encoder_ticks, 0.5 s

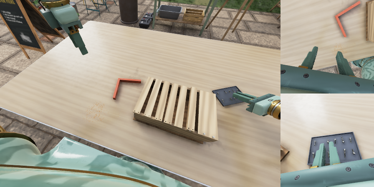R joints 62 76 -69 101 -77 20 -41, 590 -345 44, 67 50 -55, 59 -81 0, 11. L joints 148 66 -115 114 -109 119 -25, 451 330 246, -1 0 -100, -50 -86 1, 49. Torso joints 201. Base. Head 18 57. Camera 196 22 460, 52 17 -84, 31 -95 0
2755,2917,1259,3200,1168,2276,1579,11,3727,2795,736,3342,807,3400,1765,49,201,0,0,2048,2252,2695

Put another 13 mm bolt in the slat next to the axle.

2792,2835,1220,3125,1151,2279,1575,11,3726,2795,736,3342,807,3399,1766,49,201,0,0,2048,2252,2695
